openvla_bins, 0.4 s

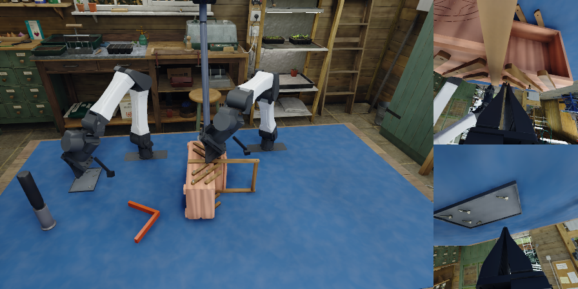R -551 126 1043, -68 62 38, -1 51 -86, 1. L -30 57 942, -69 62 38, 3 55 -84, 6. Camera 744, 2 -83 -55

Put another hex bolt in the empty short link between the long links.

172 139 95 116 71 74 0 128 130 129 128 128 128 71
